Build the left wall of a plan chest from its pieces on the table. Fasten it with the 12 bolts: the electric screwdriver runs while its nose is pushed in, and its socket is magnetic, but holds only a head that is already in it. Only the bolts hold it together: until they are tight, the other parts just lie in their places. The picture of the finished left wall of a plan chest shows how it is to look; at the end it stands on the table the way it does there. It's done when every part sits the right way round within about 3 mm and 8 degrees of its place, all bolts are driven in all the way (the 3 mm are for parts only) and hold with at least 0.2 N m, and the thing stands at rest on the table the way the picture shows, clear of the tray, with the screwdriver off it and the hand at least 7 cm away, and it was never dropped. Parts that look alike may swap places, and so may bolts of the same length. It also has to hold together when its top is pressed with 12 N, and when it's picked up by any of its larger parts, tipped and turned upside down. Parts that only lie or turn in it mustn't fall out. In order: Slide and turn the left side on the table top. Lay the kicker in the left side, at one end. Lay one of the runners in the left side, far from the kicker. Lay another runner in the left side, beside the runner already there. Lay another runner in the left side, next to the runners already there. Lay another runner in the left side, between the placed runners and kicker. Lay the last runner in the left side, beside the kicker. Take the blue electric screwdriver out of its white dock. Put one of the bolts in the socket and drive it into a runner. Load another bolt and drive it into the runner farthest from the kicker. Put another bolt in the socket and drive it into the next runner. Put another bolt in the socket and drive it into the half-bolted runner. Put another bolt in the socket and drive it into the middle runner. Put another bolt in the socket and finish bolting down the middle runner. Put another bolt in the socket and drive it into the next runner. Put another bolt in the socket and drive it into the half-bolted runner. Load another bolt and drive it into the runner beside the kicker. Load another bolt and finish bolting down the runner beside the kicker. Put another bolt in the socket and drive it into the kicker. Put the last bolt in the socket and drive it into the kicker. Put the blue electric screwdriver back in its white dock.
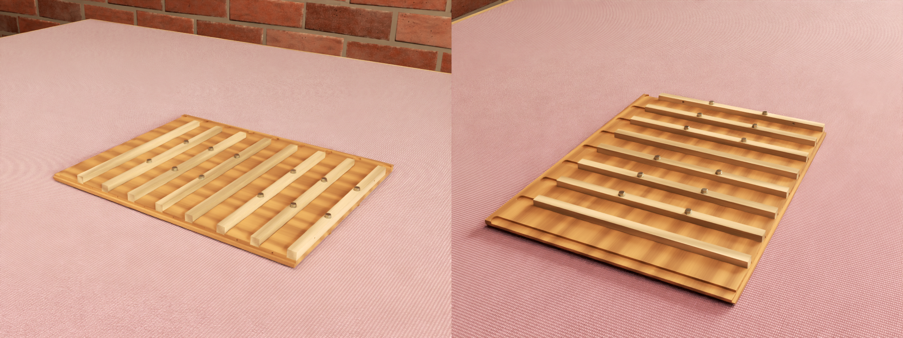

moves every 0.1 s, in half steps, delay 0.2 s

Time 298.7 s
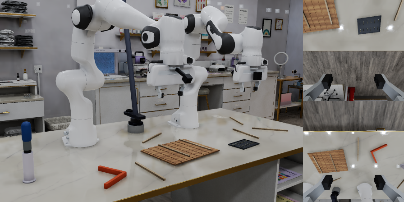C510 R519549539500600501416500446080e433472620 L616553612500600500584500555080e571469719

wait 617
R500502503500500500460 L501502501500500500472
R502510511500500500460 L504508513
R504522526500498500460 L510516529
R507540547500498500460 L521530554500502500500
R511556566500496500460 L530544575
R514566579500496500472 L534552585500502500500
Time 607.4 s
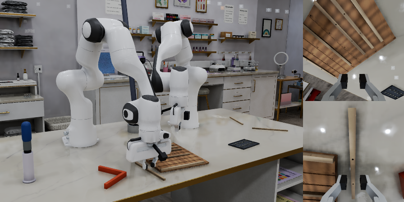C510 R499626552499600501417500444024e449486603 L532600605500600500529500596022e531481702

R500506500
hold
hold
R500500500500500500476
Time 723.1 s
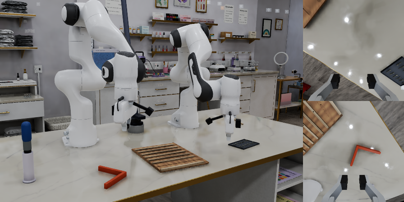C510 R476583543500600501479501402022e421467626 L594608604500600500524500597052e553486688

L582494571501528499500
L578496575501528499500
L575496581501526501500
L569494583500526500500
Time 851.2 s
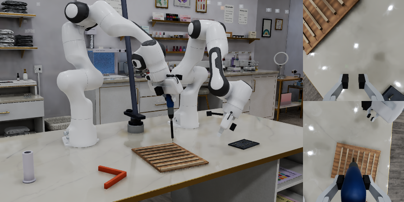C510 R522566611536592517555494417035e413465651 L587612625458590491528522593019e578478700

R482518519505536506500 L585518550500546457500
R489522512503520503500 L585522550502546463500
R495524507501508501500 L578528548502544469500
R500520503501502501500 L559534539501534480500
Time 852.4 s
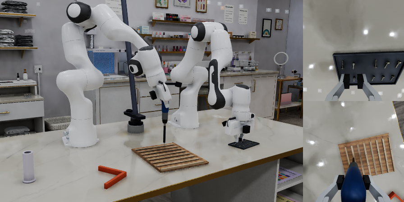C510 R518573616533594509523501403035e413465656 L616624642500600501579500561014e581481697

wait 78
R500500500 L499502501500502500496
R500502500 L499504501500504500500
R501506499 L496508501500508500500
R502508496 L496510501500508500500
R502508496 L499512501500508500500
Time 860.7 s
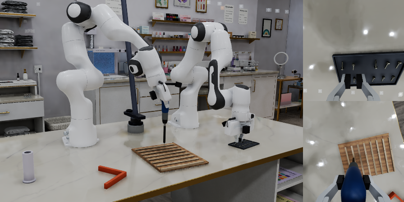C510 R518573616533594509523501403035e413465656 L616624642500600501580500561010e581481697

R500504497 L501510501
R500502500 L500508500
L497508500
L500508500
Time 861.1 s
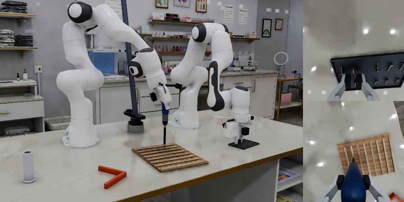C510 R518575615533594509524501403035e415465654 L616627642500600501583500556010e582483695

L500506500
L500504500
hold
L501502501
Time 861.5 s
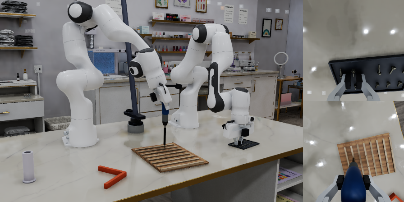C510 R518575615533594509523501403035e415465654 L616628643500600501583500556010e583484694

L501502501
hold
L500502500
hold
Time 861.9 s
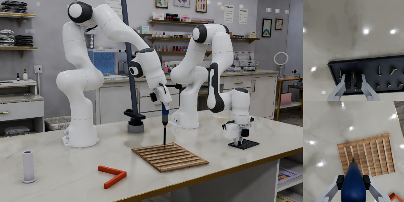C510 R518575615533594509523501403035e415465654 L616629643500600501583500556010e583484694

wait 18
R500498497
hold
hold
hold
hold
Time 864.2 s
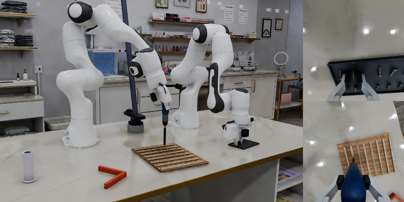C510 R518575615533594509523501403035e415465654 L616629643500600501583500556010e583484694

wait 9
R500500500
hold
R500500500
R500500500
R500502500
hold
R500502500
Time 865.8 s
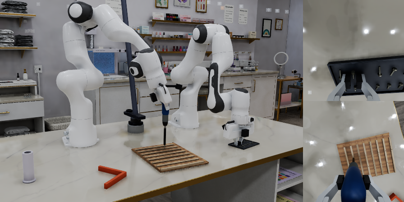C510 R518576615533594509523501403035e415465654 L616629643500600501583500556010e583484694

hold
hold
hold
hold
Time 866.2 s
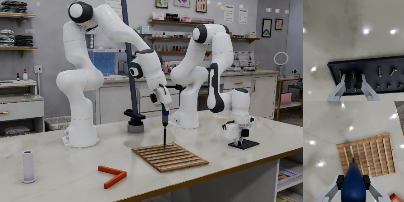C510 R518576615533594509524501403035e416465653 L616629643500600501583500556010e583484694

hold
hold
hold
Re495498488
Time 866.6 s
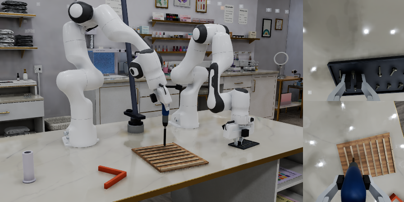C510 R518576615533594509523501403035e416465653 L616629643500600501583500556010e583484694

hold
hold
hold
hold
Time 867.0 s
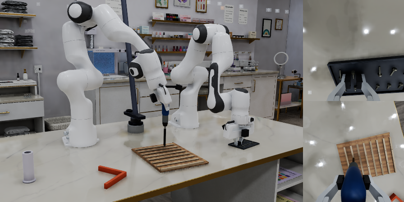C510 R518576615533594509523501403035e415465651 L616629643500600501583500556010e583484694

hold
hold
hold
hold
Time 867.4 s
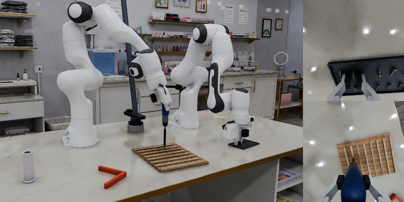C510 R518576615533594509523501403035e415465651 L616629643500600501583500556010e583484694

hold
hold
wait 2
L500502500500500500497
R500500500
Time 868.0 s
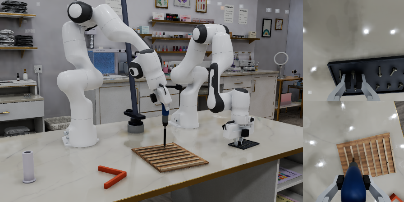C510 R518576615533594509523501403035e415465651 L616629643500600501583500556010e583484694

R500504500
R499508501
R499510501 L500502500500500500497
R500512500
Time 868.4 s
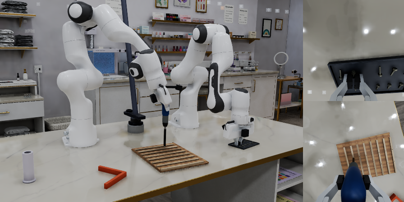C510 R518577615533594509523501403035e416465651 L616629643500600501583500556004e583484694

R499512499
R499510499
hold
R500508500 L501502501500500500505
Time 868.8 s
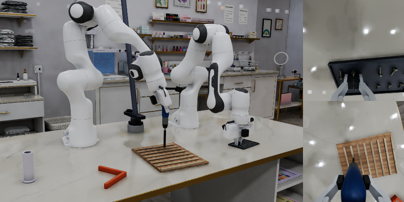C510 R518579615533594510524502403035e417465650 L616629643500600500583500556002e583484694

hold
hold
hold
hold
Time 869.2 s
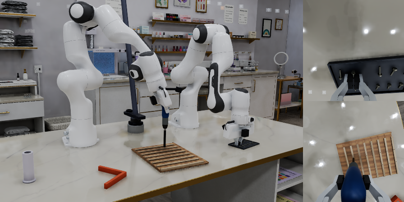C510 R518579615533594510524502403035e417465650 L616629643500600500583500556002e583484694

R500508500
hold
R500508500
R500508500
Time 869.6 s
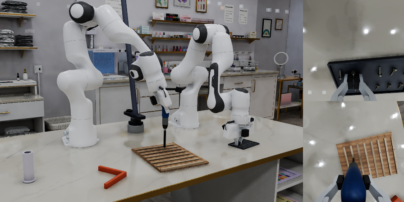C510 R518579615533594510524502403035e417465649 L616629643500600500583500556002e583484694

hold
hold
hold
R499504501
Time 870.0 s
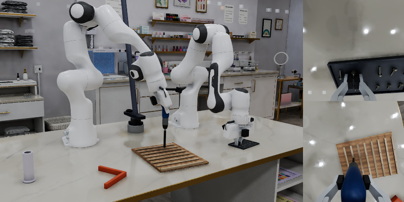C510 R518580615533594510524502403035e418465649 L616629643500600500583500556002e583484694

R497500500
hold
hold
R500504500
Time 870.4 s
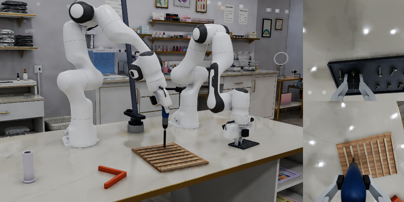C510 R518579615533594510524502403035e417465650 L616629643500600500583500556002e583484694

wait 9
L500496500
L500488500
L495476494500498500500
L484464485501496501500
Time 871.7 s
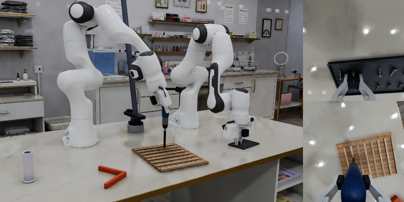C510 R518579615533594510524502403035e417465650 L616629643500600501583500556002e583484694

L466458468503494506500
L447458453504492507500
L432466442507488510500
L426474438508488512500
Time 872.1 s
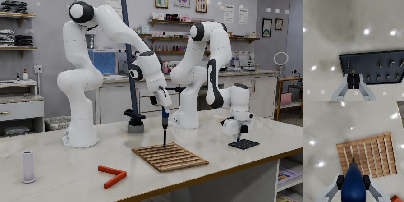C510 R518579615533594510524502403035e417465650 L613623641499600501582500558002e579480698

L426482435508486515500
L424488433509486516500e479512476
L423494435510488518500
L423494435512488516500
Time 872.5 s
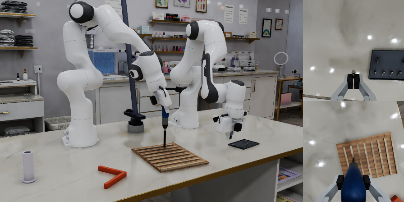C510 R518579615533594510524502403035e417465650 L598616627490599505575504566002e574480697

L424496436512486516500
L424498436512486519500
L423500438513488521500
L423500438514488522500
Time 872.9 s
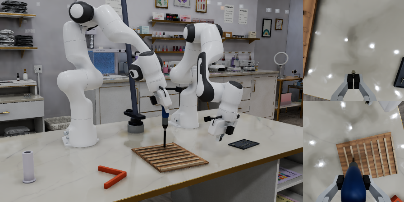C510 R518579615533594510524502403035e417465650 L581615614478597512568506573002e571484690

L423498438516488521500
L428498438516486521500
L427498436517488522500
L427500436519488524500
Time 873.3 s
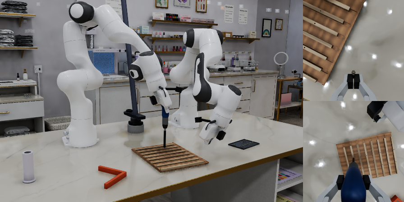C510 R518579615533594510524502403035e417465650 L565615601463591520560506580002e570492681

L426500435519488524500
L427498436519488524500
L428500446517490522500
L433506458515492519500
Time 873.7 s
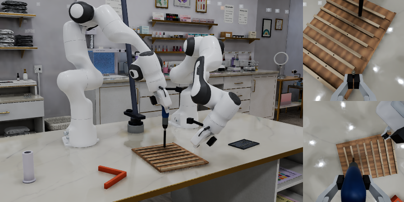C510 R518579615533594510523502403035e417465650 L549614587448581528552503586002e570505672

L440514478509494513500
L453522499505496506500
L465524509
L478524509
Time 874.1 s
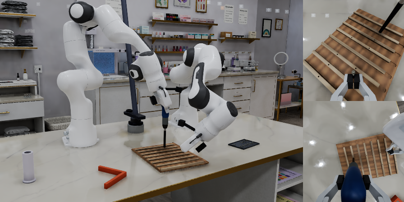C510 R518579615533594510524502403035e417465650 L535615579437570534547500588002e569519666

L491522505
L499518501
L503512500
L501510501
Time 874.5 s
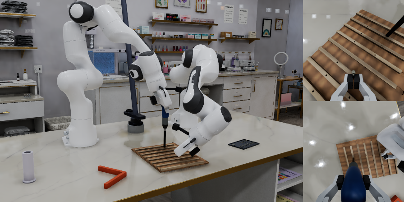C510 R518579615533594510524502403035e417465650 L530620580436569533546499589002e567520665

L501508501
L500508500
hold
L500502500
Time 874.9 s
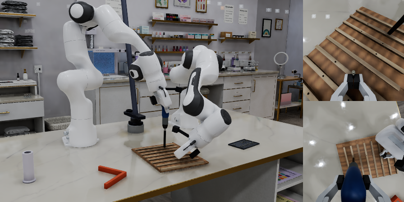C510 R518579615533594510524502403035e417465650 L530622581436569533546499589002e568522664

L500504500
hold
hold
L500502500
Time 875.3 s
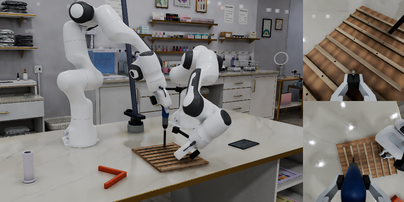C510 R518579615533594510524502403035e417465650 L530623581436569533546500589002e567522664

hold
hold
L500502500
hold
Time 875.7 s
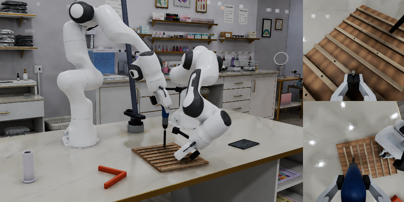C510 R518579615533594510524502403035e417465650 L530624580436569533546499589002e567523664

hold
L499504501
L500506500
L500508500
hold
L500510503
hold
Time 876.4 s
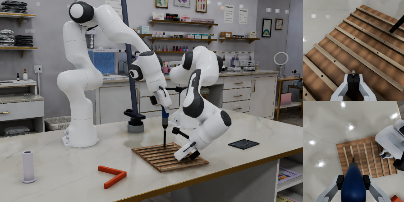C510 R518579615533594510524502403035e417465650 L530624580436569533546499589002e567523664

hold
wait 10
R500506500
R500508500
R499510499
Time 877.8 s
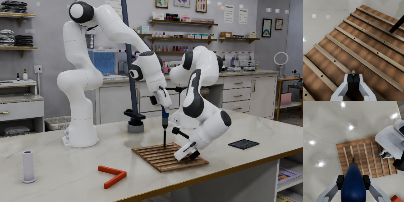C510 R518579615533594510524502403035e417465650 L530624580436569533546500589002e568523664

R499510499
R499510499
hold
R497508500
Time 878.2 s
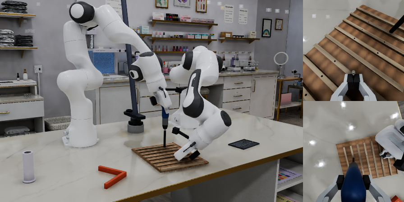C510 R518580615533594510523502403035e418465649 L530624580436569533546500589002e568523664

hold
R499508501
hold
R500510500
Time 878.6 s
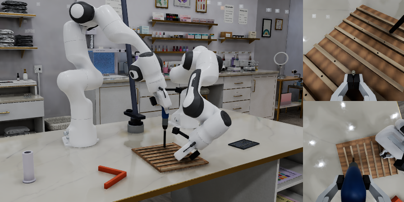C510 R518580615533594510523502403035e418465649 L530624580436569533546500589002e568523664

hold
hold
hold
hold
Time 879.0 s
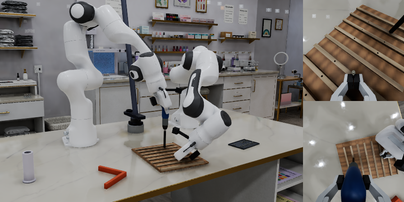C510 R518580615533594510523502403035e418465649 L530624580436569533546500589002e568523664

hold
R499510501
hold
hold
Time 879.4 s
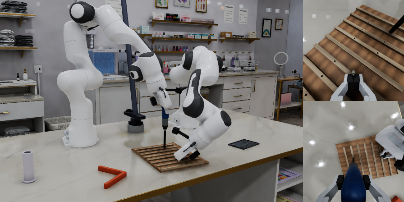C510 R518580615533594510523502403035e418465649 L530624580436569533546500589002e568523664

hold
hold
hold
hold
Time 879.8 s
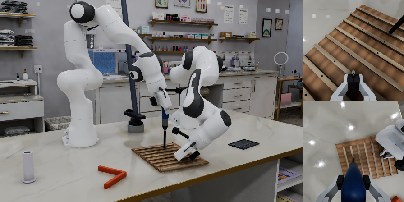C510 R518581615533594510523502403035e418465649 L530624580436569533546500589002e568523664

hold
hold
hold
hold
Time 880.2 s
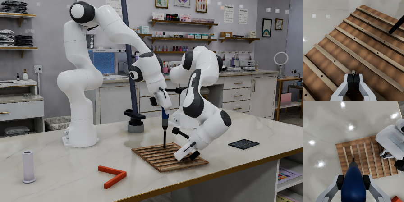C510 R518581615533594510523502403035e418465649 L530624580436569533546500589002e568523664

hold
hold
hold
hold
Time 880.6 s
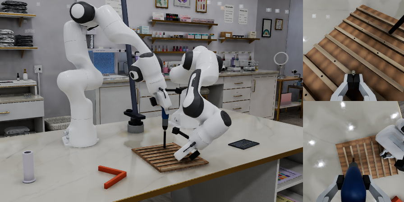C510 R518581615533594510523502403035e418465649 L530624580436569533546500589002e568523664

hold
hold
hold
hold
